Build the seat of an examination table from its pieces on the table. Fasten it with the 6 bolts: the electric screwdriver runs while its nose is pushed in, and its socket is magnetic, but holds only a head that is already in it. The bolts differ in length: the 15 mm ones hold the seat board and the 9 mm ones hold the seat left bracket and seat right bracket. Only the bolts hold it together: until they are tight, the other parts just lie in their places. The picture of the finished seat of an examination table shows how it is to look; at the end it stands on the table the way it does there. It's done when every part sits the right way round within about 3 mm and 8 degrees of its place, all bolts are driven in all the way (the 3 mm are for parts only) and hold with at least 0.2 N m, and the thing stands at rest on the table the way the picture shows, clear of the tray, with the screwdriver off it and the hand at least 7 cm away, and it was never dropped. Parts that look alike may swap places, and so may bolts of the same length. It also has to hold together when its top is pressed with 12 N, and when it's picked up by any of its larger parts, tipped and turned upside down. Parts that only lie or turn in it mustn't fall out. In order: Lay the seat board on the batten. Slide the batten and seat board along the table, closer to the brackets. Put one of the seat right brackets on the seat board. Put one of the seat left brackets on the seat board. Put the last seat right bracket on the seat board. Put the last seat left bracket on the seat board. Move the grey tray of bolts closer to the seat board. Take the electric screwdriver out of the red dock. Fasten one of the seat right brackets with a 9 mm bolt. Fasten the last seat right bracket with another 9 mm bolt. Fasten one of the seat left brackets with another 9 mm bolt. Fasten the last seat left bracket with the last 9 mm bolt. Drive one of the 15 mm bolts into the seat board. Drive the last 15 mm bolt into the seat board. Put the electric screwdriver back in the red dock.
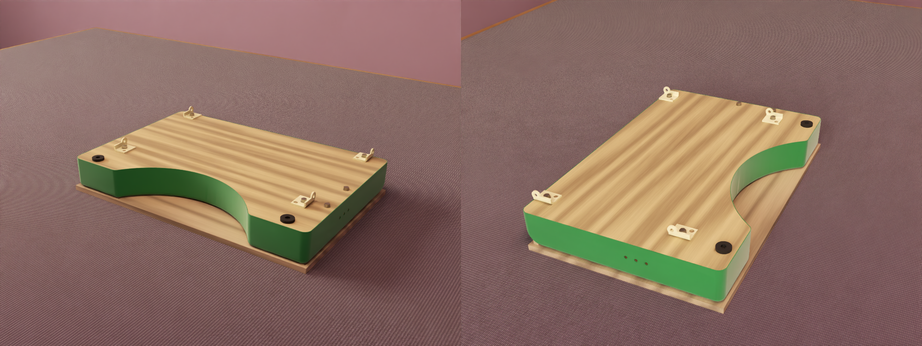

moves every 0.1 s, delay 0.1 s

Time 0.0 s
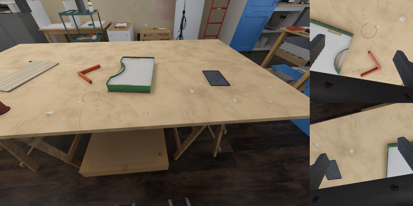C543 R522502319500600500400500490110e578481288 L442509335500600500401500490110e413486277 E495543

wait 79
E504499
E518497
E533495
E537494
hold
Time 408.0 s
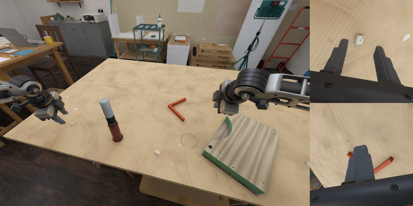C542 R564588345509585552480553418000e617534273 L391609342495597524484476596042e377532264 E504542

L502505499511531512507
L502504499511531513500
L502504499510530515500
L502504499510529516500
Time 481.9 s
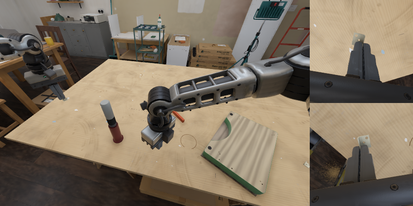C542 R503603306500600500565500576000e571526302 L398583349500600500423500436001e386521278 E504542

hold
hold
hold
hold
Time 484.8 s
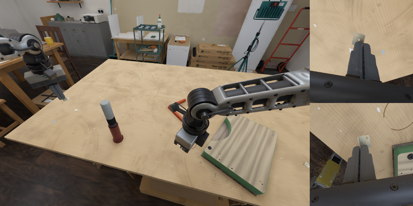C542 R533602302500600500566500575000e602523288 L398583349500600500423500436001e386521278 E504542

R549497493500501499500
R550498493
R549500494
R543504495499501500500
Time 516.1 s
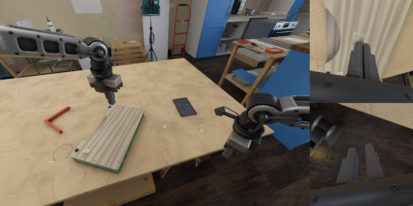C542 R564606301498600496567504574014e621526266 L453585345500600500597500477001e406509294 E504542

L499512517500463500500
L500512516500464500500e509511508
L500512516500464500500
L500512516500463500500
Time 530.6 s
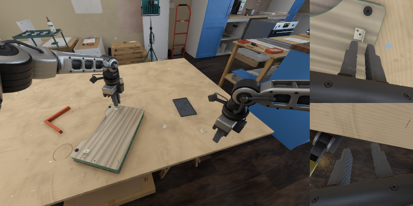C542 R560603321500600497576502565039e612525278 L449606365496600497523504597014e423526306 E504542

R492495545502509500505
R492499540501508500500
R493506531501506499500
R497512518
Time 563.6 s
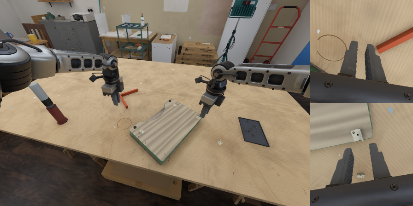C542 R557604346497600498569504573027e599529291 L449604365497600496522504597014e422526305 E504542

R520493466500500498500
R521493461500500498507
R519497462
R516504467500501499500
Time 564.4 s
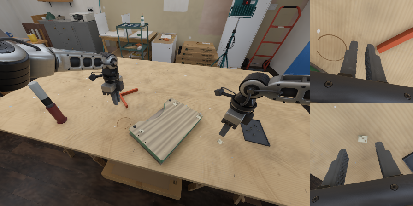C542 R570603323500600500569500572045e617525273 L449603365497600496522504597014e422525305 E504542

R500501500
hold
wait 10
R500500500500500500503
R500501500500506500500
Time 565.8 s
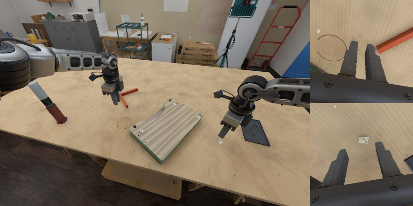C542 R570604323500600500569500572045e616526273 L449603365497600496522504597014e422525305 E504542

R499502500500514500491
R499503500500524500500
R499503500500532500496
R500504499500535500500
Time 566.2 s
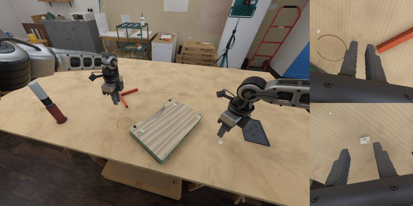C542 R570605323500600499586500551034e616526273 L449603365497600496522504597014e422525305 E504542

R500504499500536499495
R499504500500537499500e499499502
R499504500500538500496
R499504500500538500500
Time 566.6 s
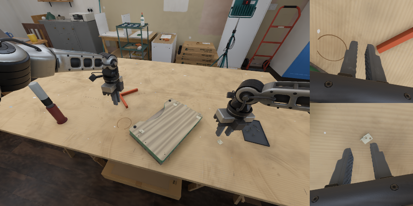C542 R569608323501600499600499499025e616528274 L449604365497600496522504597014e422526305 E504542

R499504500500537500495
R499504500500537500500
R499505499500537500496e499500501
R500507499500537500500
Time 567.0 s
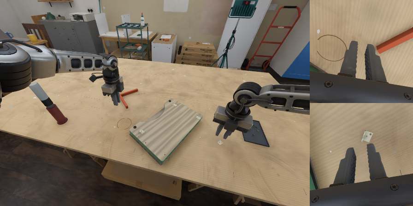C542 R569610322500600499580499441016e616529275 L449604365497600496522504597014e422525305 E504542

R499508499500536500500
R499510499500528500500
R500512500500517500500
R500509500500508500500
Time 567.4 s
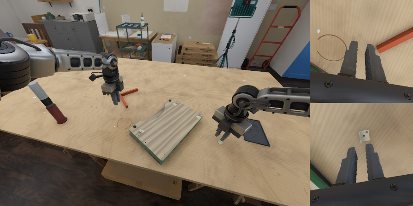C542 R569613322500600499552499414016e615530275 L449603365497600496522504597014e422525305 E504542

R500504500500503500503
R500501500
R500500500500500500495
hold
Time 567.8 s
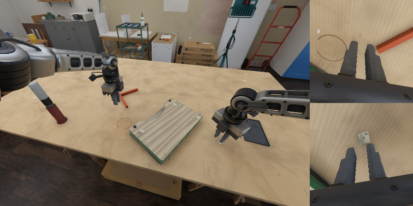C542 R569615322500600499547499412019e615531275 L449604365497600496522504597014e422525305 E504542

hold
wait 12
R500500500500500500503
R500504500
R500508500
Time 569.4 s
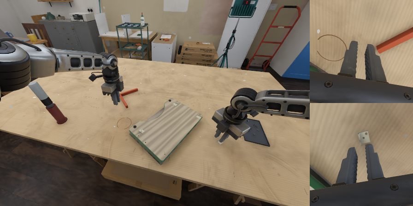C542 R569615322500600499547499412017e615531275 L449604365497600496522504597014e422525305 E504542

R500510500500500500496
R499509500
R499507500
R500506500
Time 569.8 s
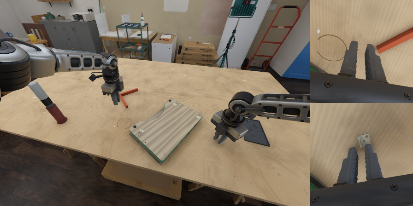C542 R568619322500600499547499412013e614533276 L449604365497600496522504597014e422525305 E504542

R501504500
R500502500
hold
R500500500500500500487
hold
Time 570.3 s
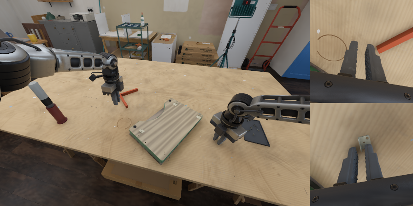C542 R568620322500600499547499412013e614533277 L449604365497600496522504597014e422525305 E504542

hold
hold
R500498500
R500494500
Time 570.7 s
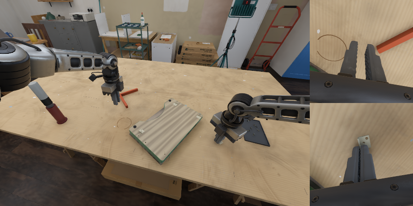C542 R569620322500600499547499412001e614533276 L449604365497600496522504597014e422525305 E504542

R500487500e501491499
R499479500
R499472499
R500468498
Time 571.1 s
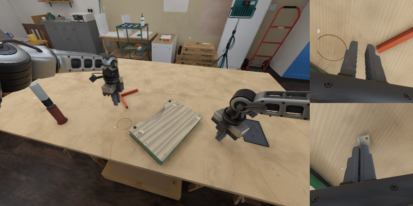C542 R568614322500600499547500412001e615531276 L449605365497600496522504597014e422526305 E504542

R501468499
R501474500
R500482500
hold
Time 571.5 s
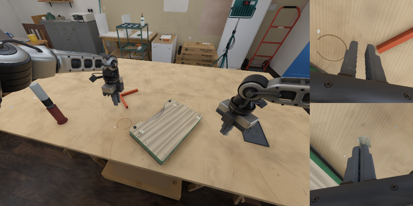C542 R569602322500600500547500412001e617527273 L449605365497600496522504597014e422526305 E504542

R500498500
hold
hold
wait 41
R497499499500497500500
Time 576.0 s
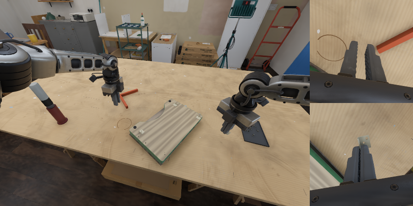C542 R569601321500600499547499412001e617526272 L449605365497600496522504597014e422526305 E504542

R490499496500490500500
R481499492501481500500
R472499489501473500500
R466499487500468500500
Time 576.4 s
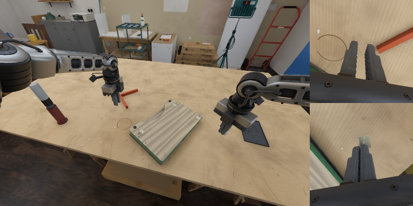C542 R564601320500600500560500420001e616526274 L449605365497600496522504597014e422526305 E504542

R465500485500466500500
R465500485500465500500e484496517
R465500484500465500500
R465499484500465500500
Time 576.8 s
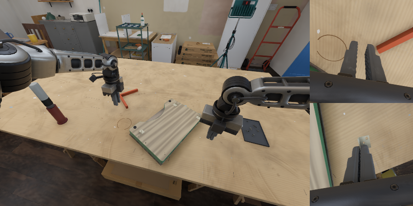C542 R550600313500600500591500459001e610524280 L449604365497600496522504597014e422525305 E504542

R465499484500465500500
R465499484500465500500
R464499485500465500500
R464499485499465500500
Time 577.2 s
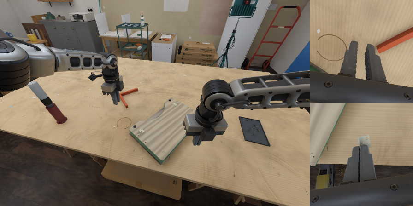C542 R535599306501600500599499511001e601523288 L449603365497600496522504597014e422525305 E504542

R464499485499466501500e470497519
R465501486500467501500
R469507487500470501500
R478513490500477500500
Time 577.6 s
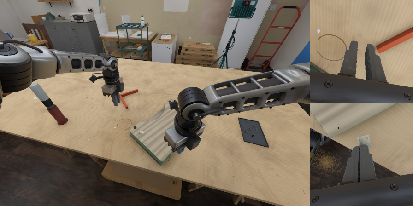C542 R519601300500600500581500559001e588525296 L449605365497600496522504597014e422526306 E504542

R489514495500489500500
R496513498500497500500
hold
hold
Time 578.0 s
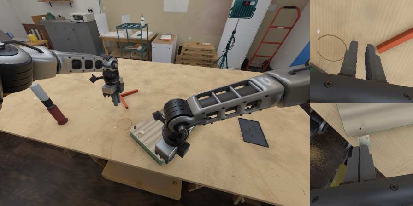C542 R513607297501600500567500575001e581529300 L449605365497600496522504597014e422526305 E504542

hold
hold
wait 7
R498503502
R494507505499500500500
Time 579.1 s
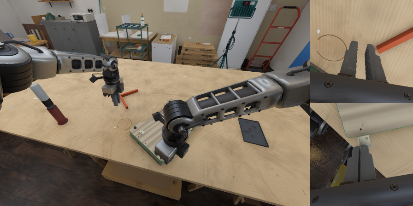C542 R513607297500600500567500574001e581529300 L449605365497600496522504597014e422526306 E504542

R493510506498500500500
R494509505
R496508503
R498506502
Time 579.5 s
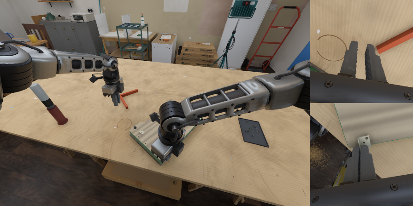C542 R510610299501600498567501574001e578531300 L449605365497600496522504597014e422526305 E504542

R499504501
R500503500
R500503500
R500503500
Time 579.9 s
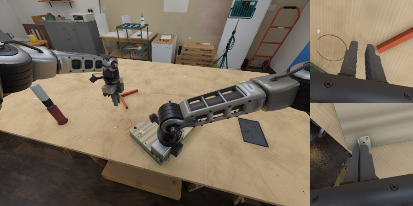C542 R510612299500600498567501574001e577532301 L449605365497600496522504597014e422526306 E504542

R500504500
hold
hold
hold
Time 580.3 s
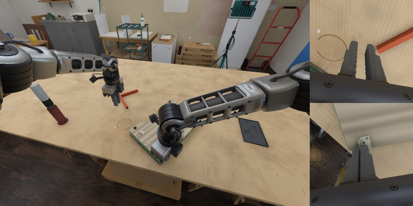C542 R510612299500600499567501574001e577533301 L449605365497600496522504597014e422526306 E504542

hold
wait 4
R500502500499500500514
R500502500499500500509
R500501500499500500497
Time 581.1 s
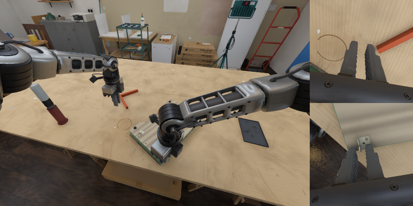C542 R510612299501600498567501574015e577533301 L449605365497600496522504597014e422526305 E504542

R500495500
R500488500500500500504
R500484500
R500485499
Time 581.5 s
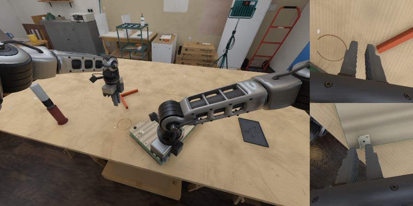C542 R510608299500600498567501574014e578531300 L449605365497600496522504597014e422526305 E504542

R500490499
hold
hold
hold
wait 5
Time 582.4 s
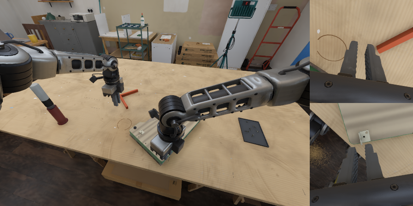C542 R510606299501600498567501574014e578529300 L449605365497600496522504597014e422526305 E504542

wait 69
R502499501500501500503
R508496504500503500500
R517494508500505500508
R530494513500508500500
R539495517501511500509
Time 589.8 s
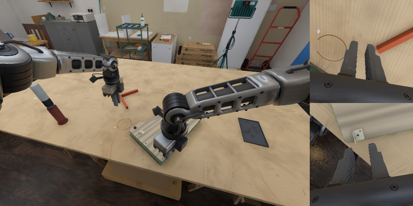C542 R514604301500600498570501572024e582528299 L449605365497600496522504597014e423526305 E504542

R545496519501513500500e537493480
R547496520500513500509 Le500501500
R547497520500514499500e532496476
R548497520500514499509
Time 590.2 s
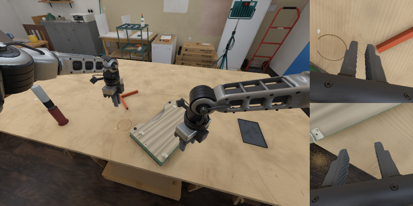C541 R532603309500600498581501558042e598527291 L449606365497600497522504597014e423527306 E504542

R547494520500513499500
R548496520500513500509
R548497520500514500500
R547497520501514499508e516498482
